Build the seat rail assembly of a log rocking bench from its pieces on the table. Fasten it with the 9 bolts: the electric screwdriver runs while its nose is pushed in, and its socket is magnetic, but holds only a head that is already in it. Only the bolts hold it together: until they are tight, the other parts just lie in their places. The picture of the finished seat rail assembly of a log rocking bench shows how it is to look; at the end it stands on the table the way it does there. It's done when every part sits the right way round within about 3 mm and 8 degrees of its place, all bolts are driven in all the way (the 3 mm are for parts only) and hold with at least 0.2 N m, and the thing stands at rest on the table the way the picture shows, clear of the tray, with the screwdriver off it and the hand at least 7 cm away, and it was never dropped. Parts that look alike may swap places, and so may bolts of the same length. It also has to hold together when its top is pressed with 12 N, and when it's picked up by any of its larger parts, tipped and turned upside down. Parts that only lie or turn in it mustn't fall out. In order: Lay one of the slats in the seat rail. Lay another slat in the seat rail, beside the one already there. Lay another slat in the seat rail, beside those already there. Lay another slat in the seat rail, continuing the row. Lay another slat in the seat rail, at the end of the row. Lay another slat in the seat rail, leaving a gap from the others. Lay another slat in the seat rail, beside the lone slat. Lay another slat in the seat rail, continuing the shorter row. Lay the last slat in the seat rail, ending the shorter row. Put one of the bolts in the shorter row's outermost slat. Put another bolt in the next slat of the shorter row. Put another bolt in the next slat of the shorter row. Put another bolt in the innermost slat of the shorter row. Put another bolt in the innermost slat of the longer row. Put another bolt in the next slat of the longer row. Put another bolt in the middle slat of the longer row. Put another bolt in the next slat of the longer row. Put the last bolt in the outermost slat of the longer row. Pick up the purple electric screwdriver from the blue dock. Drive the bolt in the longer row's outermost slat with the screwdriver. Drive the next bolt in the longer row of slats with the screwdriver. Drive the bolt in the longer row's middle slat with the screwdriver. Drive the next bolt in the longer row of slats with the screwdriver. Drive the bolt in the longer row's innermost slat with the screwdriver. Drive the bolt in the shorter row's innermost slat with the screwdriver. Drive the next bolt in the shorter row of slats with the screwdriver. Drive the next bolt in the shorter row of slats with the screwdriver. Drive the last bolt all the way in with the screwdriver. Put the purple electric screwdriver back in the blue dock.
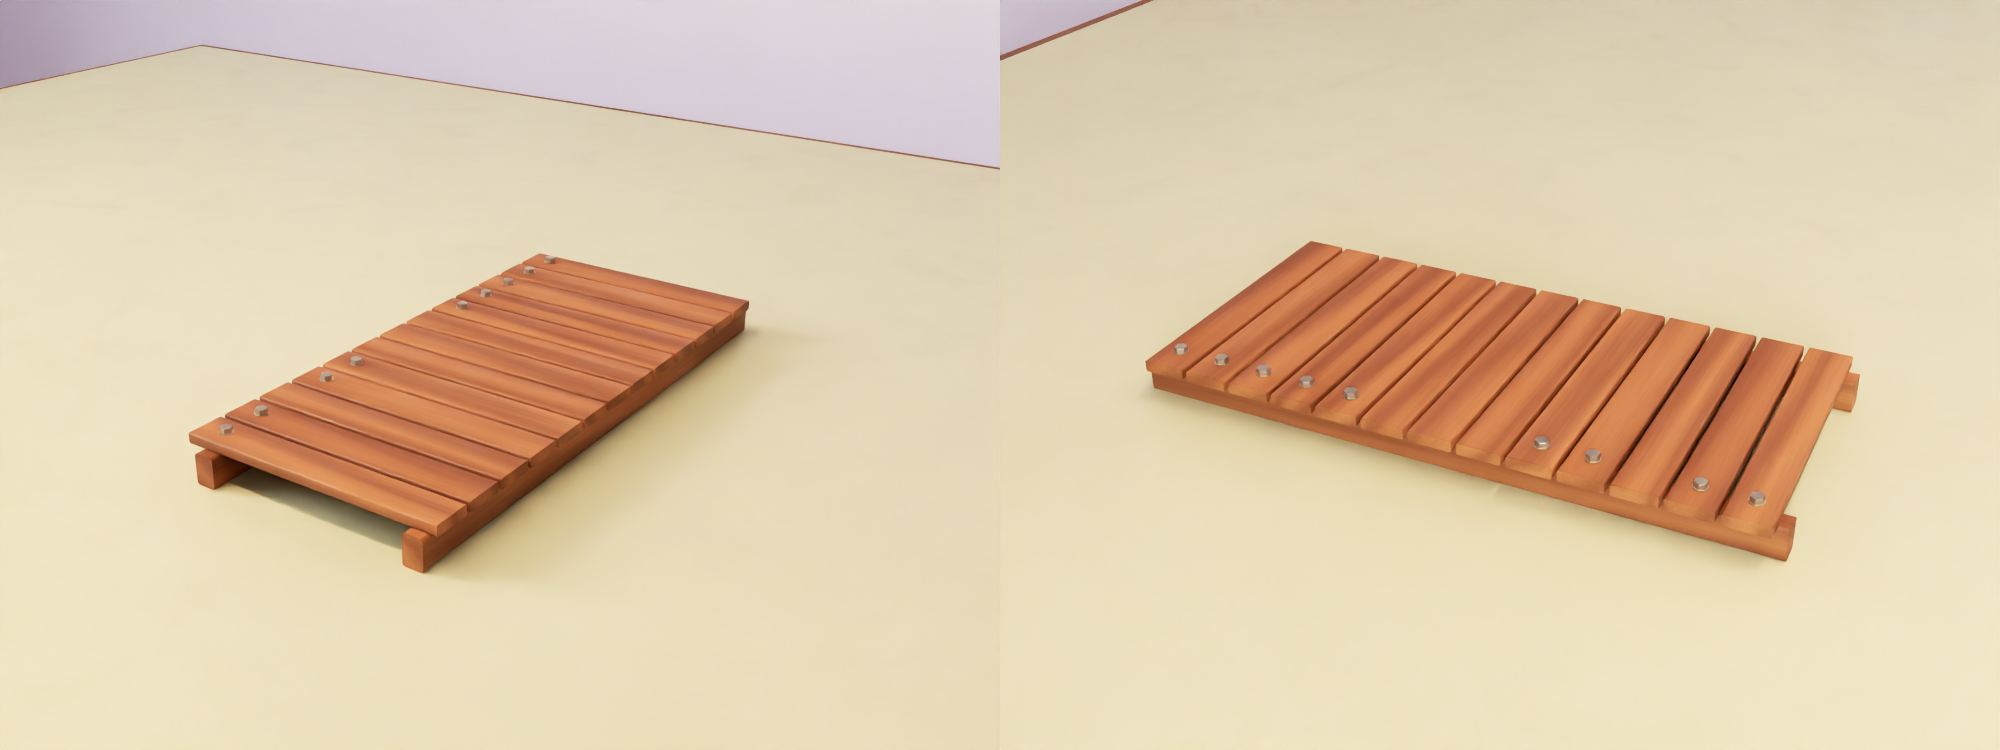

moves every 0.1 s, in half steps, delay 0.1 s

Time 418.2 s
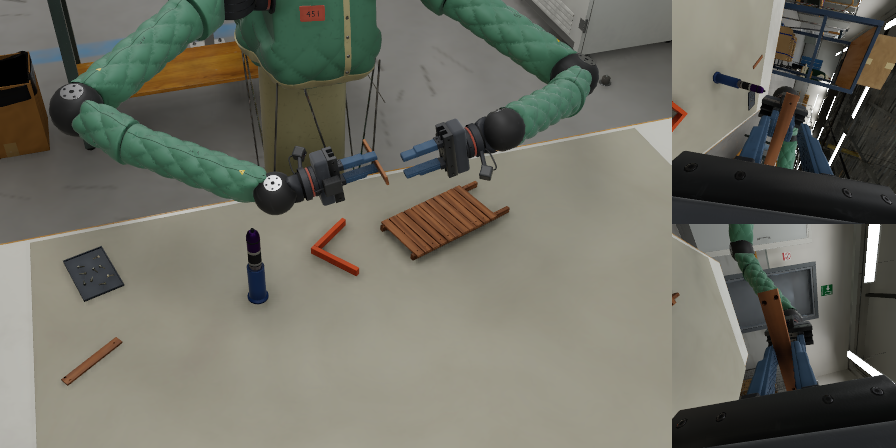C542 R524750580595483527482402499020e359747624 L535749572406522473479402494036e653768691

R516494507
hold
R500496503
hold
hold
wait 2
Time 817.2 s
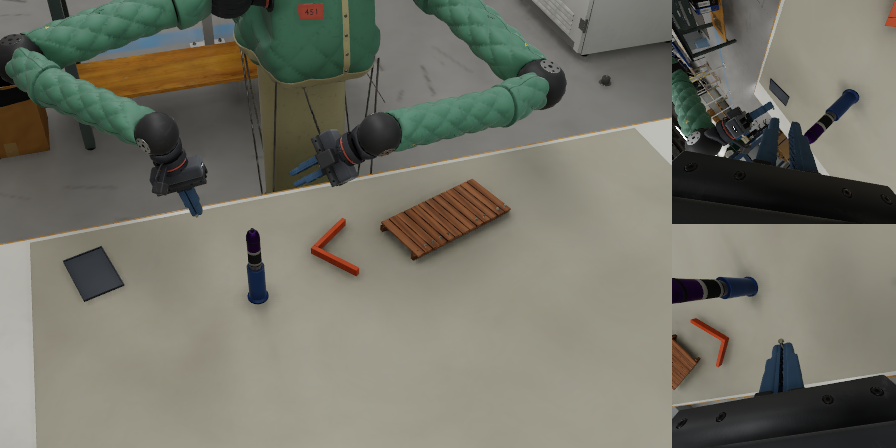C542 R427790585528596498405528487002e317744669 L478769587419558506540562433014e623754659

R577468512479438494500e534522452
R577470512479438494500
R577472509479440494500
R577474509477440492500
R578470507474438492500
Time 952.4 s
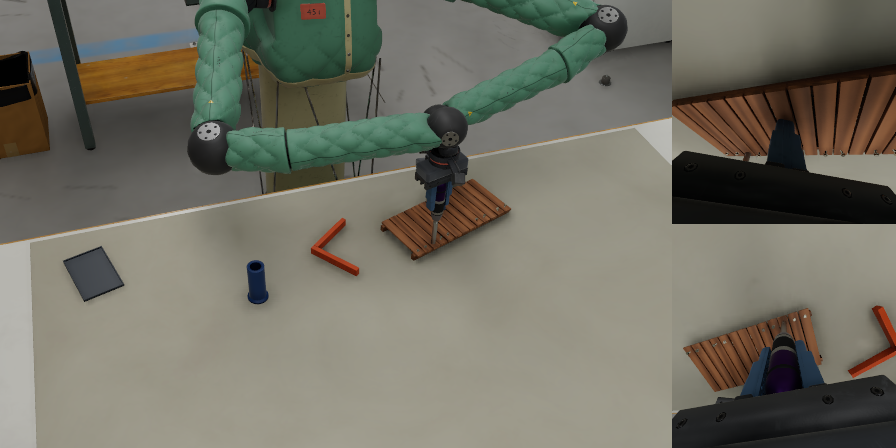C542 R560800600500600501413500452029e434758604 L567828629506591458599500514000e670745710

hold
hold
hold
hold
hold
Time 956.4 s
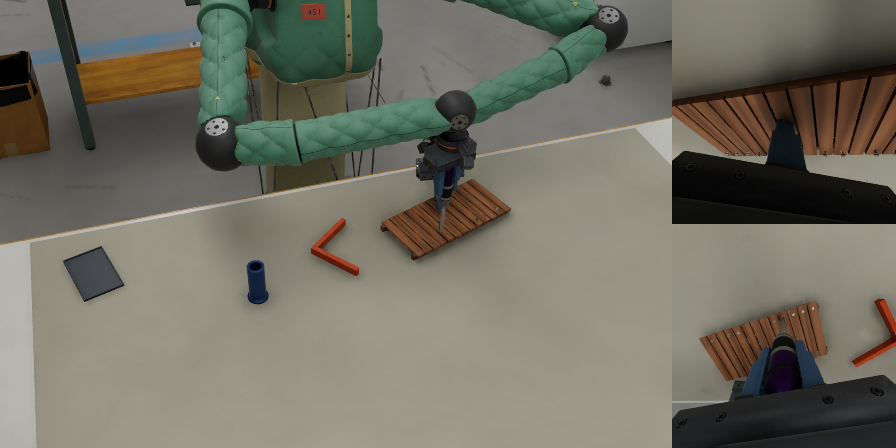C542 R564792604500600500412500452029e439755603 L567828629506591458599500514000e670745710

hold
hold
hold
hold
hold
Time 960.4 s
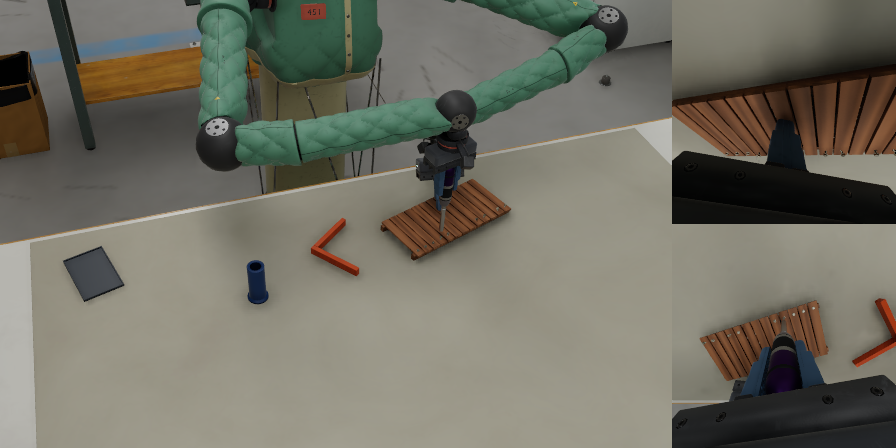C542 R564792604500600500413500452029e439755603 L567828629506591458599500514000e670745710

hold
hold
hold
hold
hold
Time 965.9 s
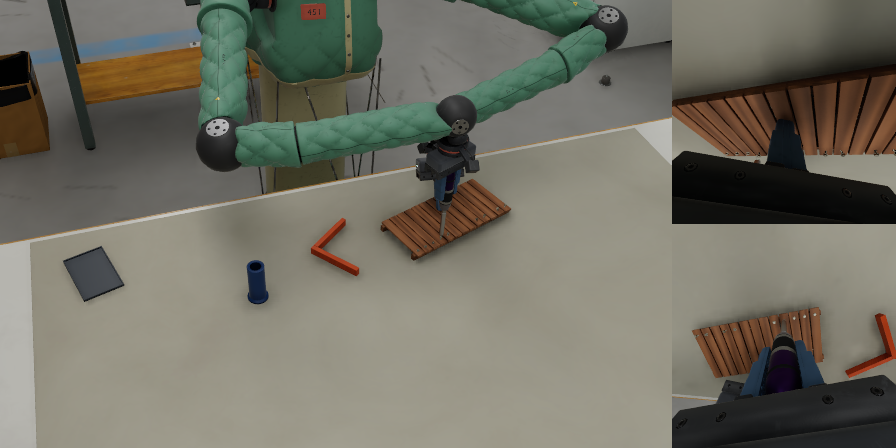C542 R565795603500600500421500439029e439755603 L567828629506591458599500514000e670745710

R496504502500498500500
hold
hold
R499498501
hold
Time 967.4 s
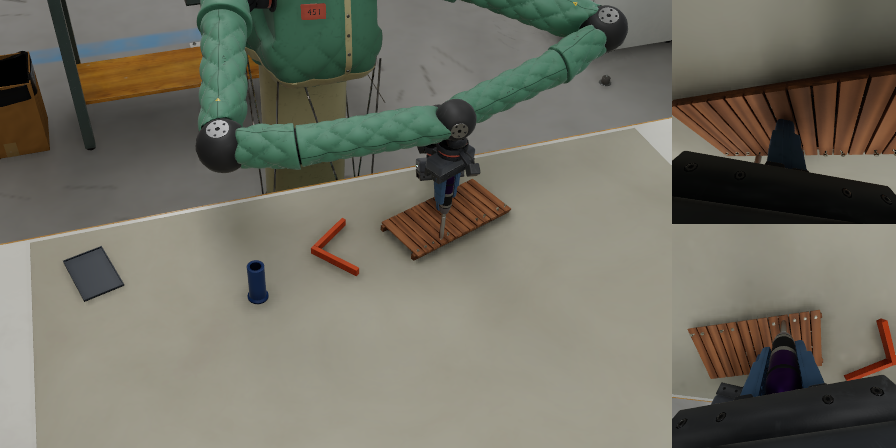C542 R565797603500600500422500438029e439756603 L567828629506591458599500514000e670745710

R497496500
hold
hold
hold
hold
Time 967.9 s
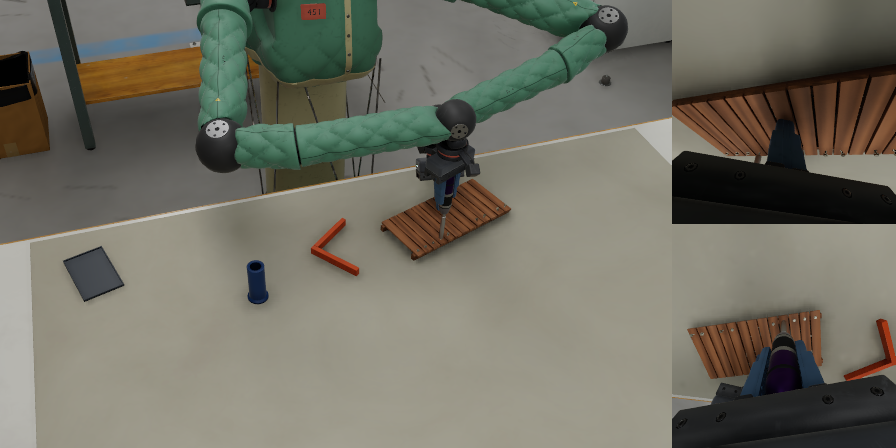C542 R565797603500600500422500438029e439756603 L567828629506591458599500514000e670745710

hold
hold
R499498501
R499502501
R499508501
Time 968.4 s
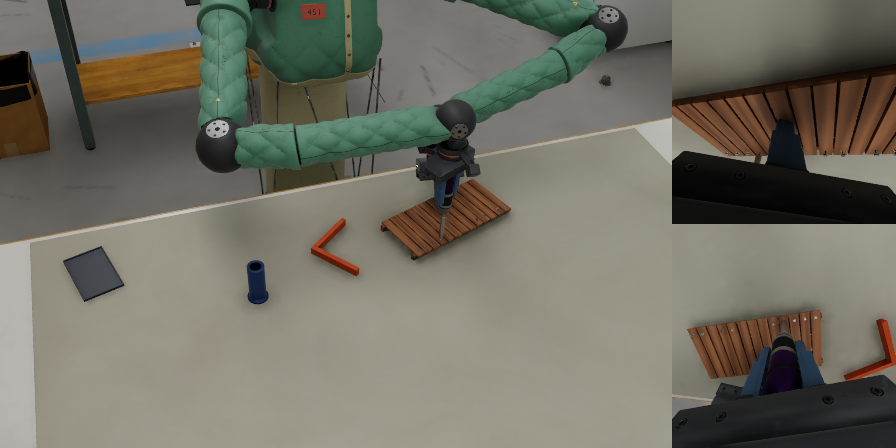C542 R565797603500600500422500438029e439756603 L567828629506591458599500514000e670745710

R497510500
hold
hold
R497506500
R499506501
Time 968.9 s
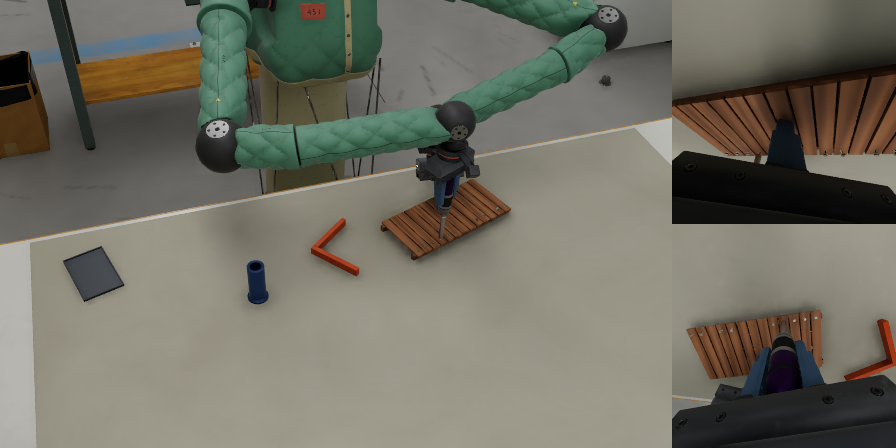C542 R564798603500600501422500437029e439757603 L567828629506590458599500514000e670745710

R499506501
R499506501
R499506501
hold
R497508500
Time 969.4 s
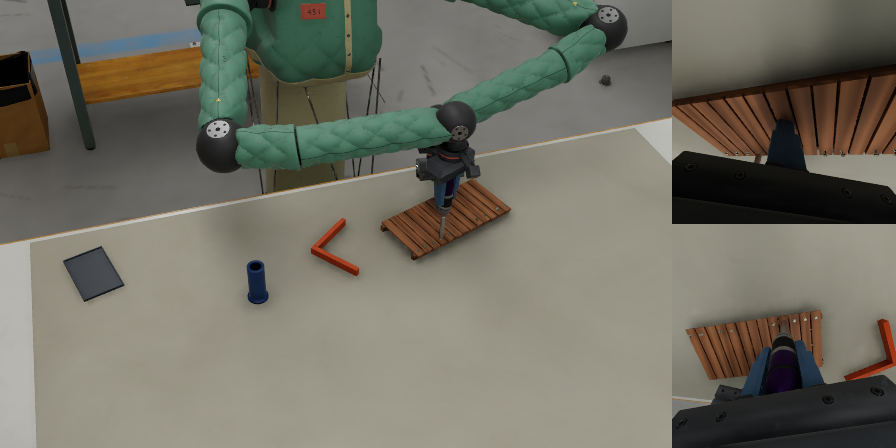C542 R565798603500600500422500437029e439757603 L567828629506590458599500514000e670745710

hold
hold
hold
hold
hold
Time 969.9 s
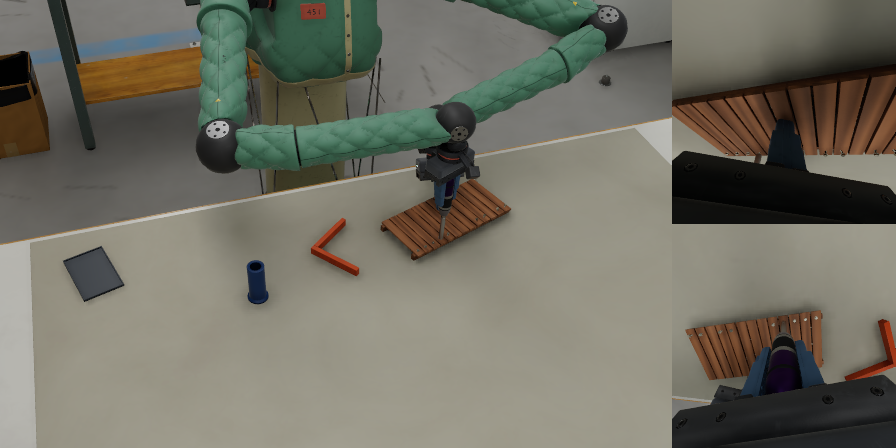C542 R565799603500600501422500437029e439757603 L567828629506590458599500514000e670745710

R499506501
hold
hold
R497508500
hold
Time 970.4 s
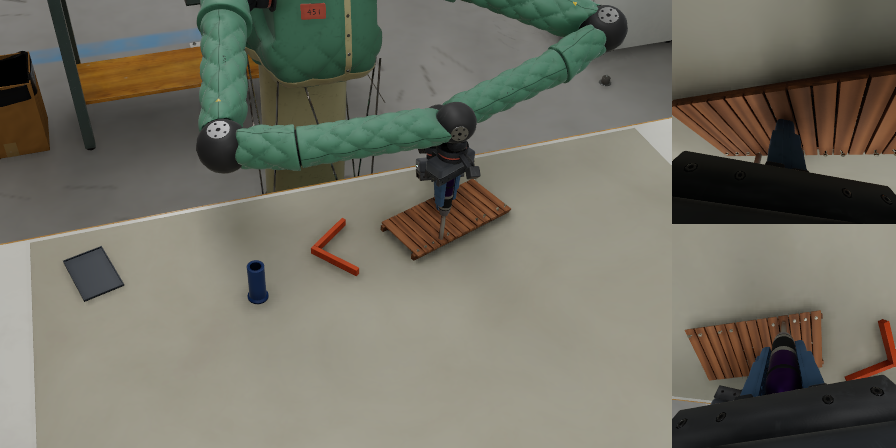C542 R565799603500600500422500437029e439757603 L567828629506590458599500514000e670745710

hold
R499506501
hold
hold
hold
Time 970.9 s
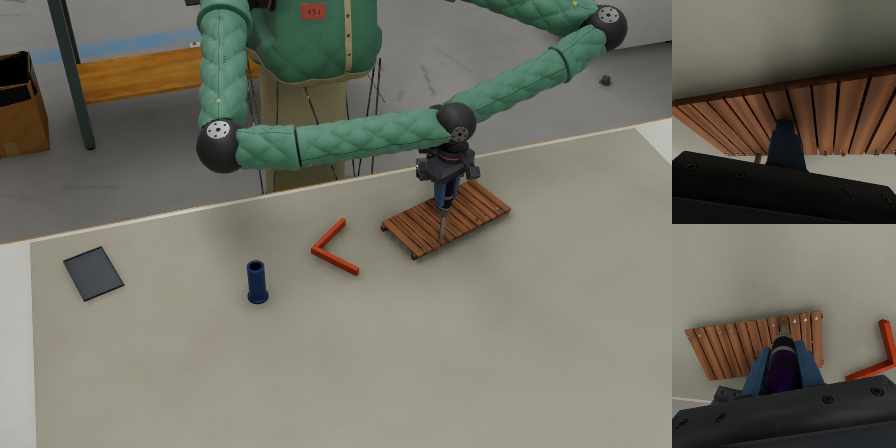C542 R565799603500600500422500437029e439757603 L567828629506590458599500514000e670745710

R496506502
hold
R497508500
hold
R499506501
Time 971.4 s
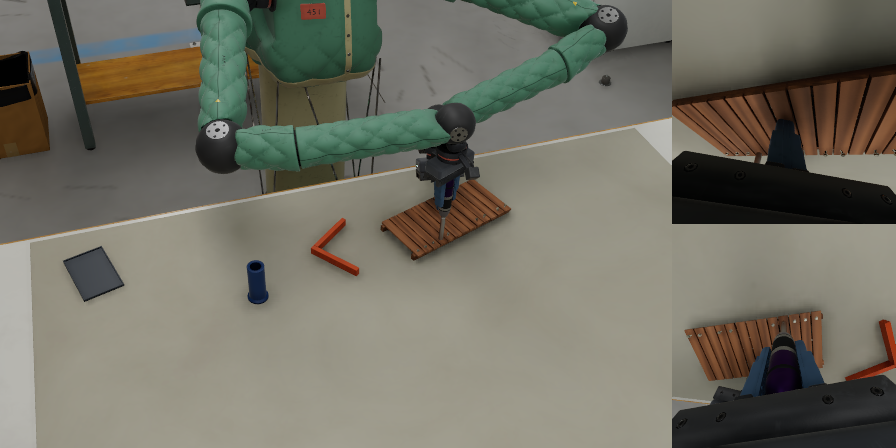C542 R565799603500600501422500437029e439757604 L567828629506590458599500514000e670745710

hold
hold
hold
R497506500
R497508500
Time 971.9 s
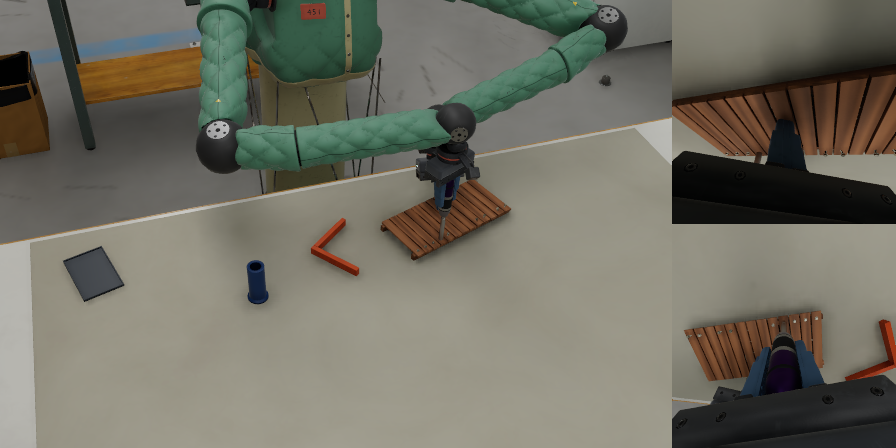C542 R565799603500600500422500437029e439757604 L567828629506591458599500514000e670745710

hold
hold
hold
hold
hold
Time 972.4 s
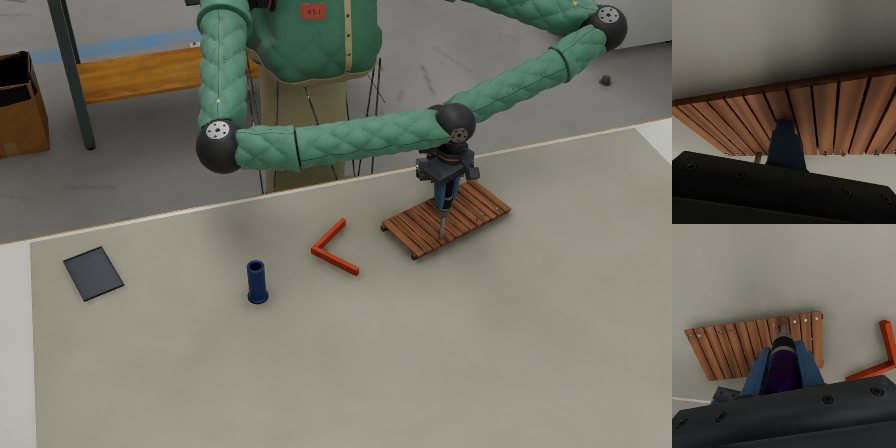C542 R565800603500600501422500437029e439757604 L567828629506590458599500514000e670745710

Re504496498
hold
hold
hold
R499500501
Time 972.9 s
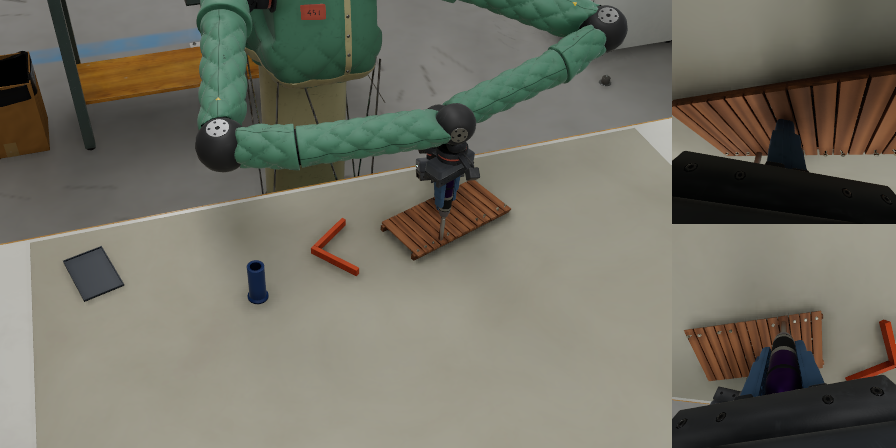C542 R565800603500600501422500437029e439756603 L567828629506590458599500514000e670746710

R499492501
R499484501
R497478503
R502464507
R507456512 L499506501
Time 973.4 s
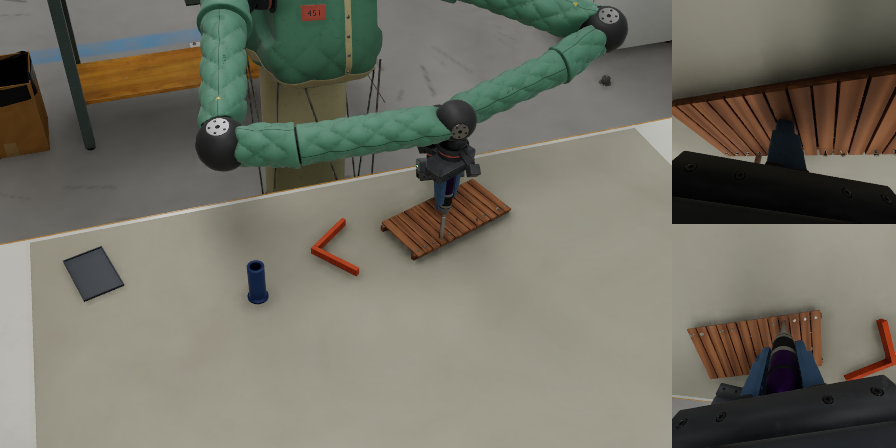C542 R565797603500600500422500438029e439755603 L567828629506591458599500514000e670745710

R515468519
R519488523
R512498517 L499508501
hold
hold
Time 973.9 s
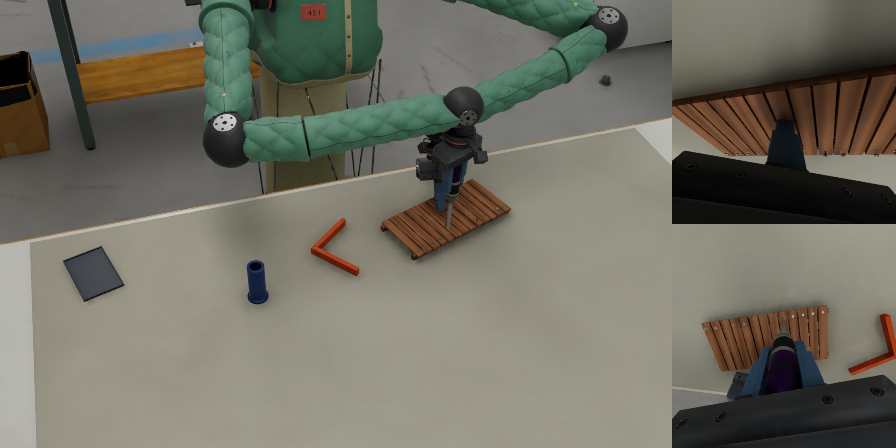C542 R569792607500600500422500438029e443752603 L567828629506591458599500514000e670746710

hold
hold
hold
hold
R499496501
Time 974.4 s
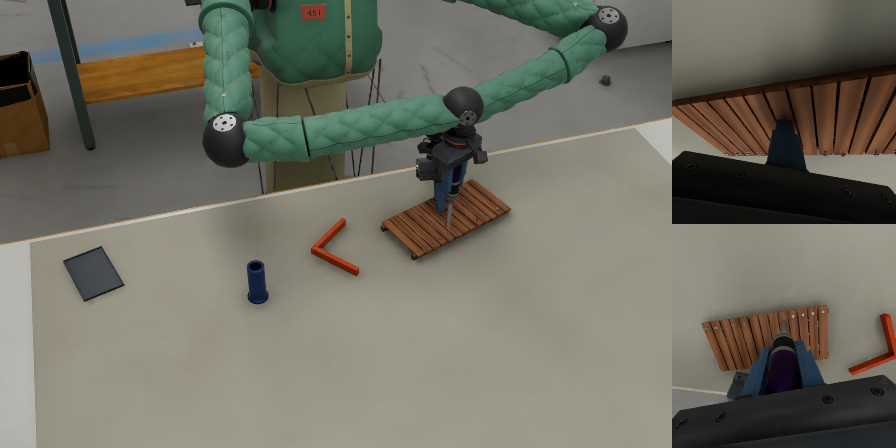C542 R568792607500600500422500438029e443752603 L567828629506591458599500514000e670745710

hold
hold
hold
hold
hold
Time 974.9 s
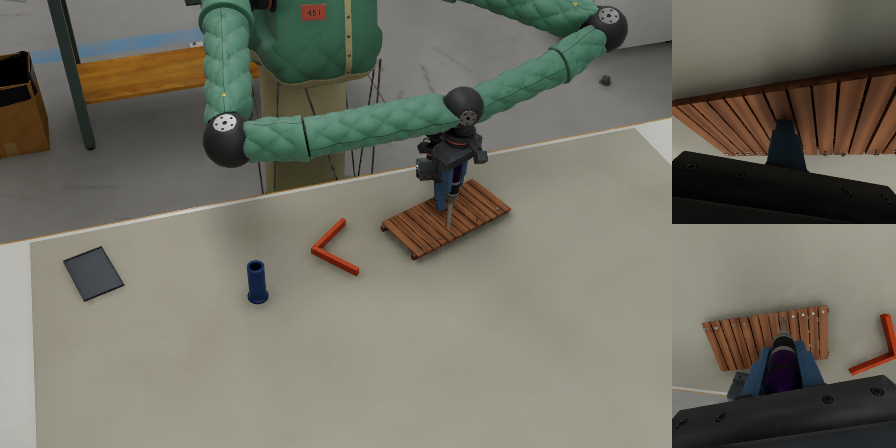C542 R569792607500600500422500438029e443752603 L567828629506591458599500514000e670746710

hold
hold
hold
hold
hold
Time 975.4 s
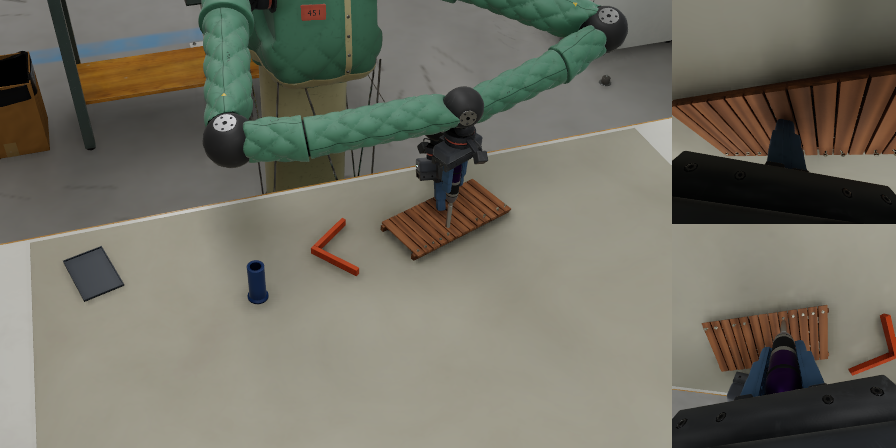C542 R569792607500600500422500438029e443752603 L567828629506591458599500514000e670746710

hold
hold
hold
hold
hold
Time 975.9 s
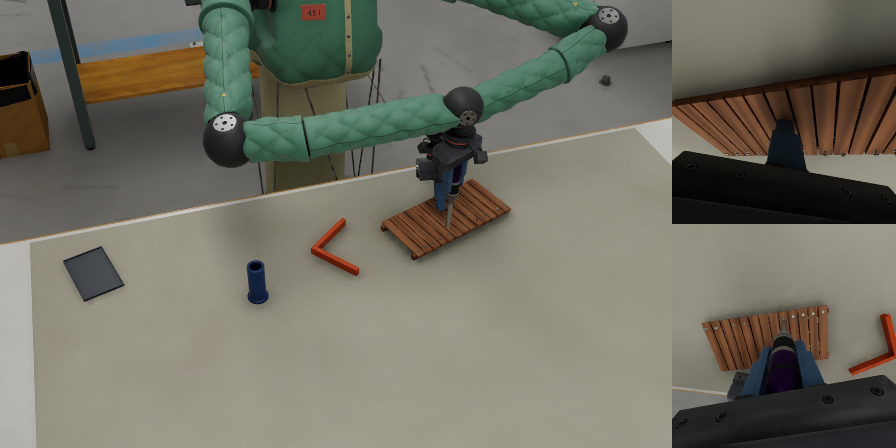C542 R569792607500600500422500438029e443752603 L567828629506591458599500514000e670746710

hold
hold
hold
hold
hold
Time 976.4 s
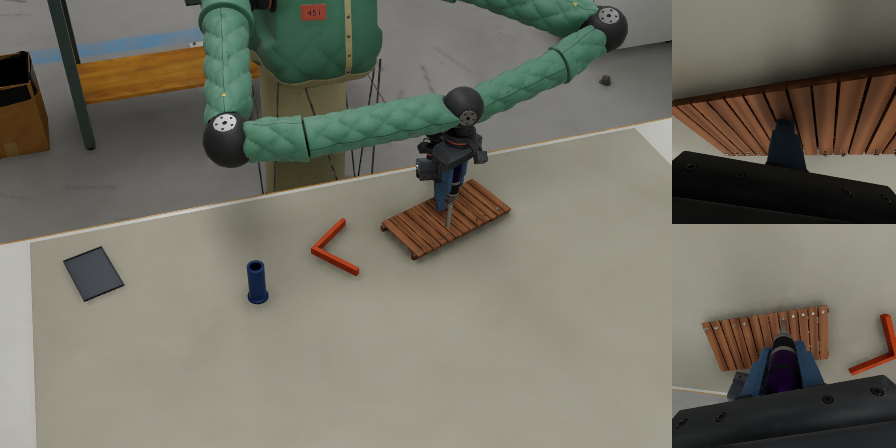C542 R569792607500600500422500438029e443752603 L567828629506591458599500514000e670746710

hold
hold
hold
hold
hold
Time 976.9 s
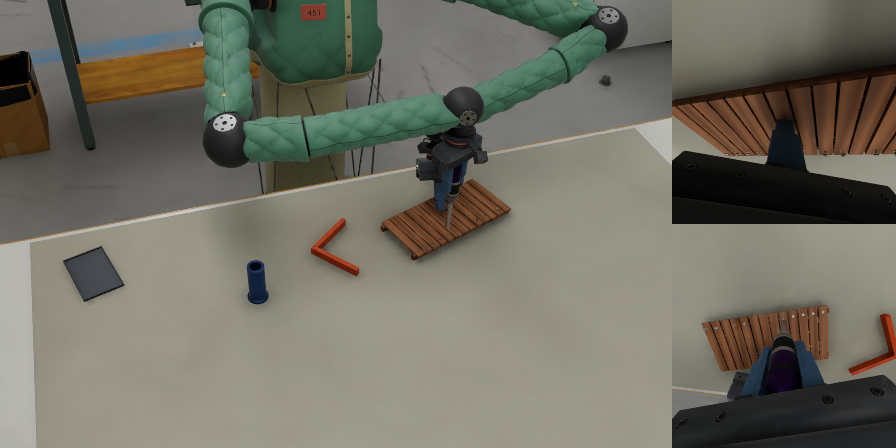C542 R569792607500600500422500438029e443752603 L567828629506591458599500514000e670746710

hold
hold
hold
hold
hold
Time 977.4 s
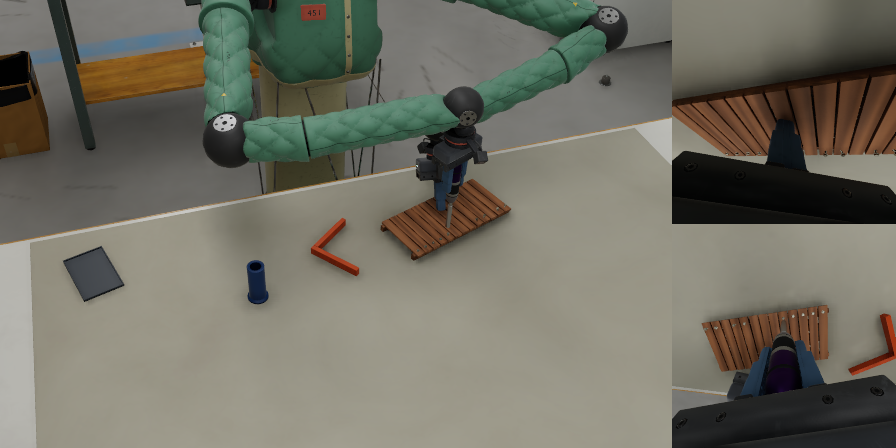C542 R569792607500600500422500438029e443752603 L567828629506591458599500514000e670746710

hold
hold
hold
hold
hold
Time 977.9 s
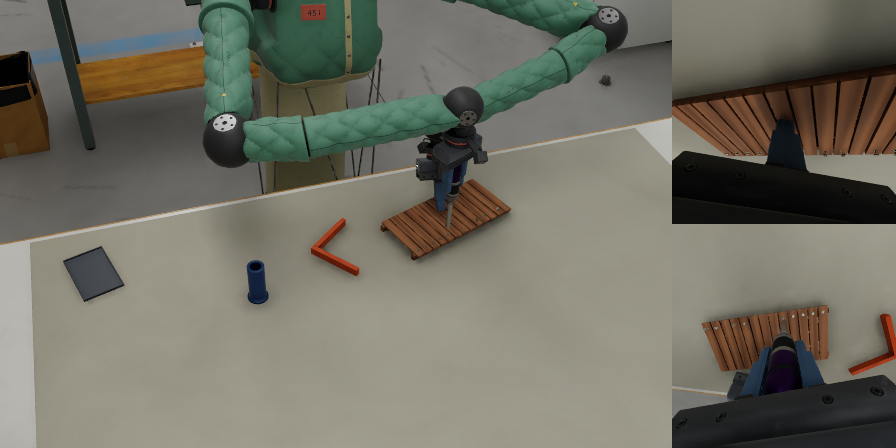C542 R569792607500600500422500438029e443752603 L567828629506591458599500514000e670746710

hold
hold
hold
hold
hold
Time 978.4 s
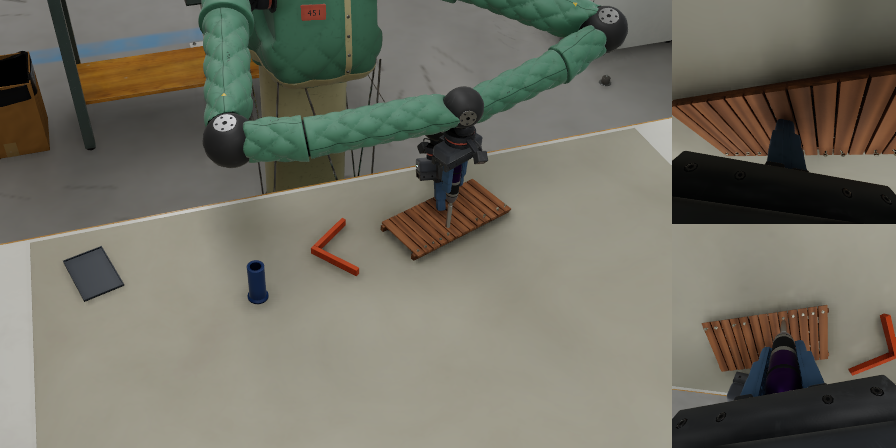C542 R569792607500600500422500438029e443752603 L567828629506591458599500514000e670746710

hold
hold
hold
hold
hold
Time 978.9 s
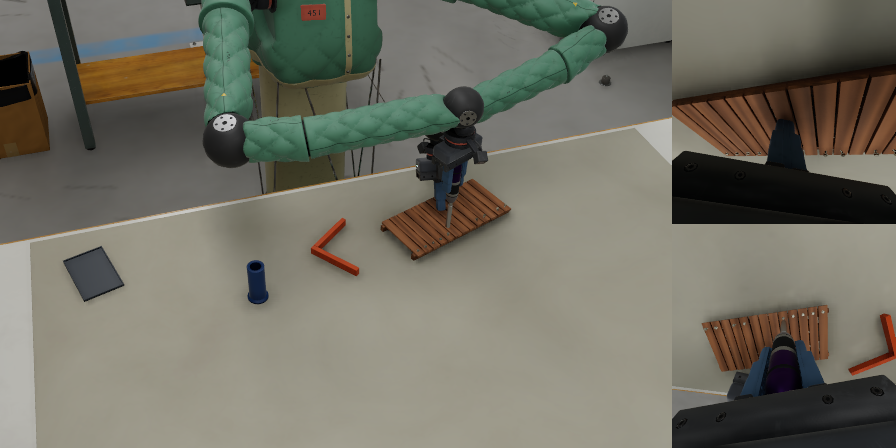C542 R569792607500600500422500438029e443752603 L567828629506591458599500514000e670746710

hold
hold
hold
hold
hold
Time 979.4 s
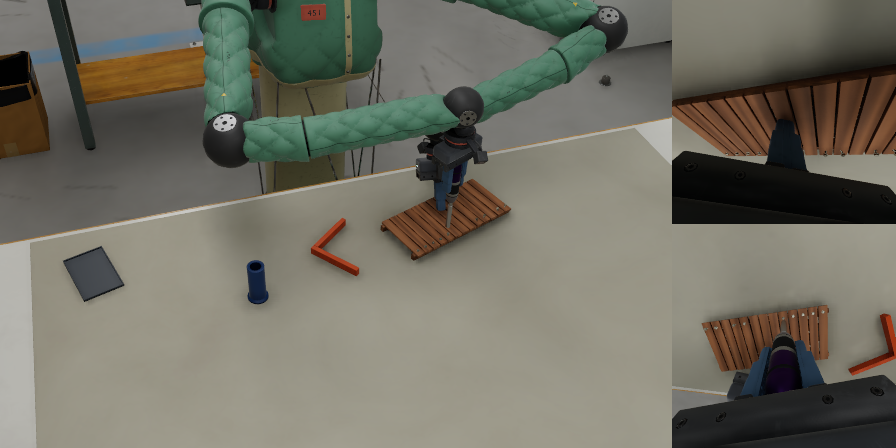C542 R569792607500600500422500438029e443752603 L567828629506591458599500514000e670746710

hold
hold
hold
hold
hold
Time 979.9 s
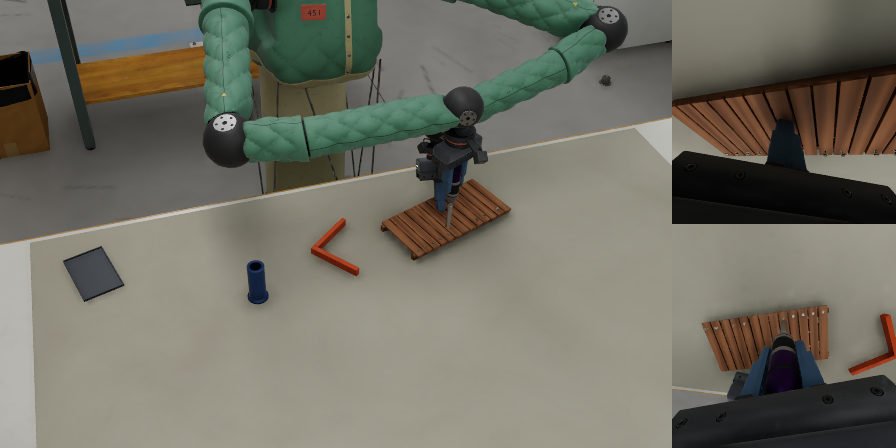C542 R569792607500600500422500438029e443752603 L567828629506591458599500514000e670746710

hold
hold
hold
hold
hold
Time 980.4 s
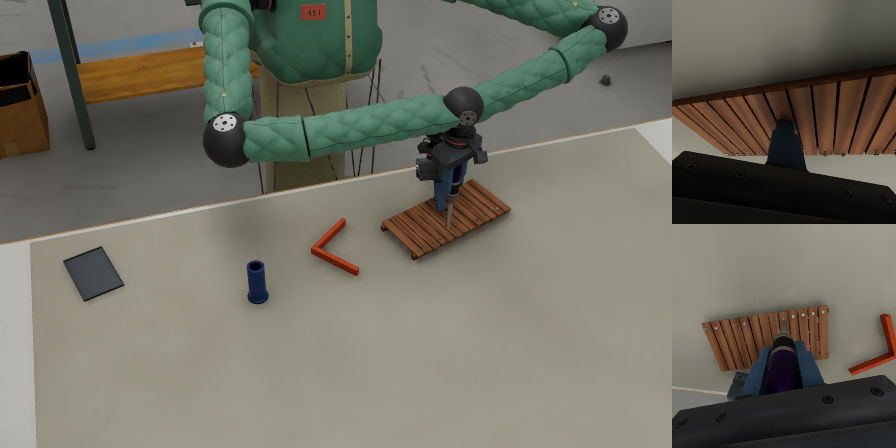C542 R569792607500600500422500438029e443752603 L567828629506591458599500514000e670746710

hold
hold
hold
hold
hold
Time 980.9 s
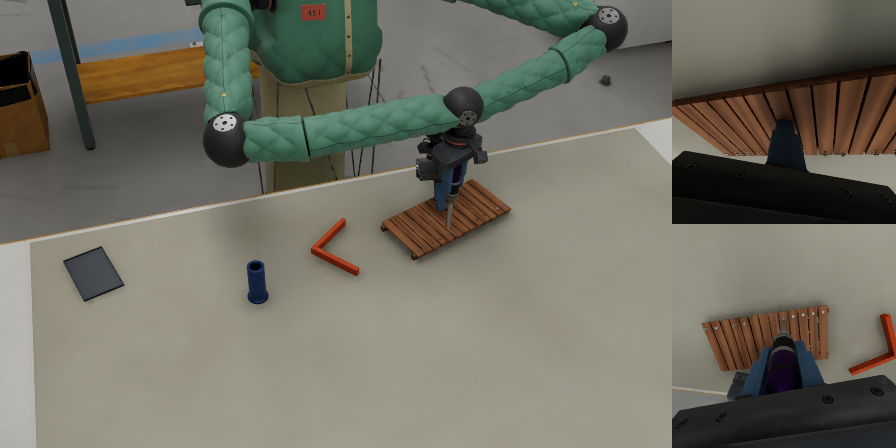C542 R569792607500600500422500438029e443752603 L567828629506591458599500514000e670746710

hold
hold
hold
hold
hold
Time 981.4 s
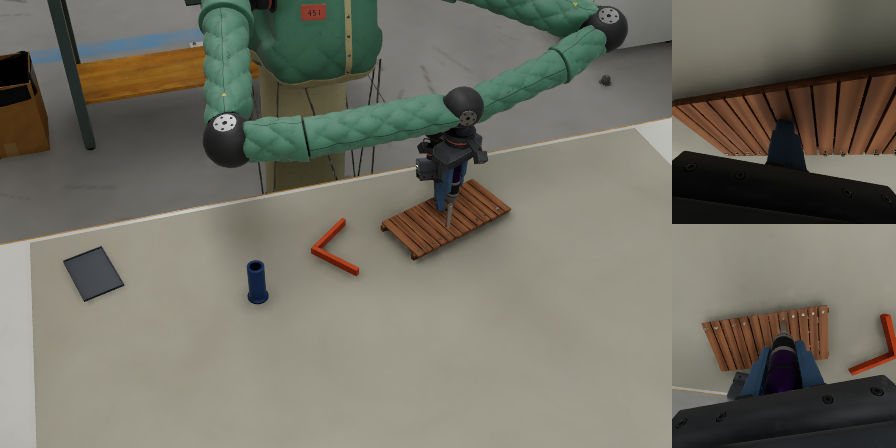C542 R569792607500600500422500438029e443752603 L567828629506591458599500514000e670746710

hold
hold
hold
hold
hold
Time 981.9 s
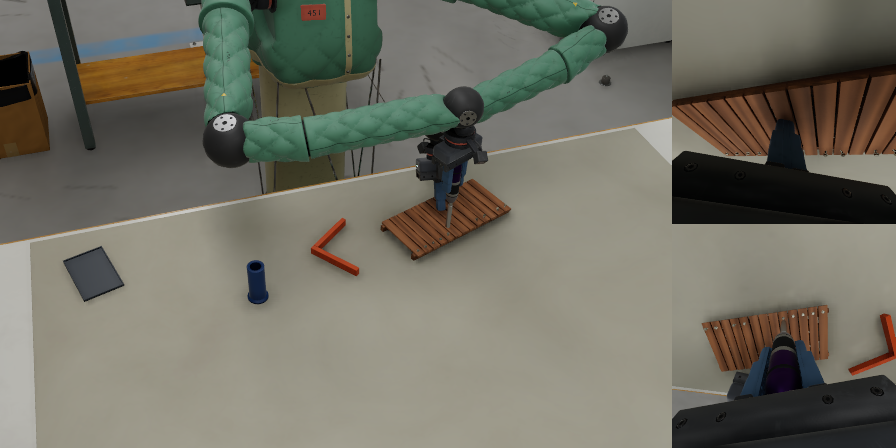C542 R569792607500600500422500438029e443752603 L567828629506591458599500514000e670746710

hold
hold
hold
hold
R499500501500488500500
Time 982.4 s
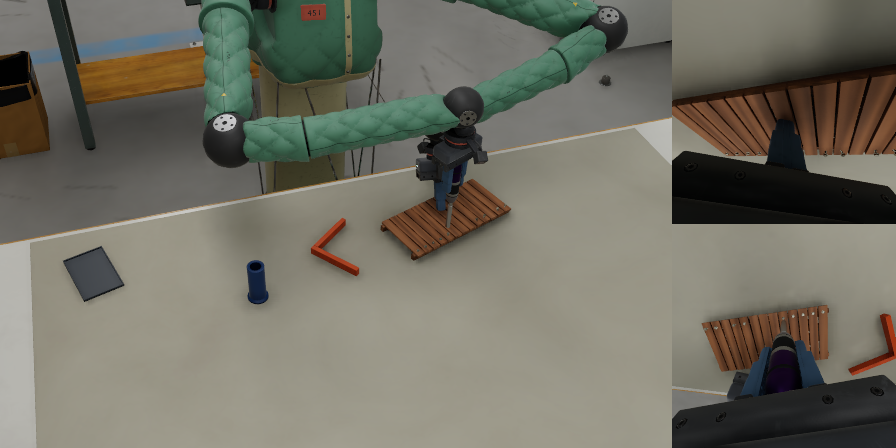C542 R569792607500600500422500438029e443752603 L567828629506591458599500514000e670746710

R501508499500466500500
R503512497500456500500
R500514497500462500500
R497510500499478499500
R499506501
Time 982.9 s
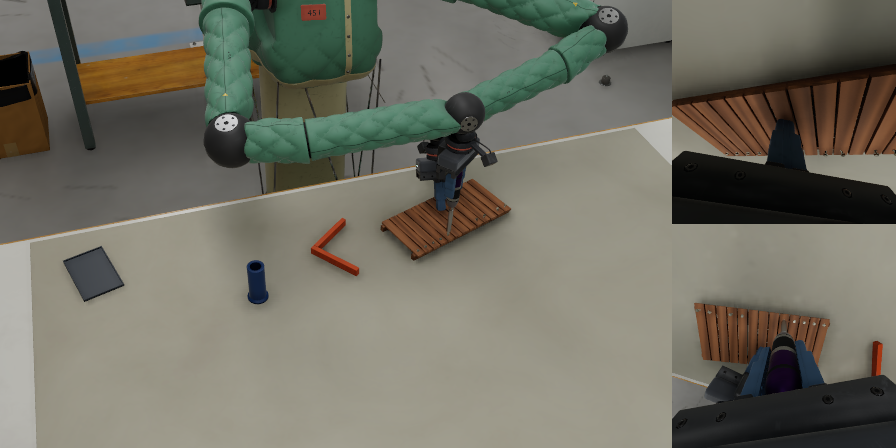C542 R569796607500600500443500418029e444752603 L567828629506591458599500514000e670746710

R499500501500498500500
R499498501
R499498501
hold
R497498500
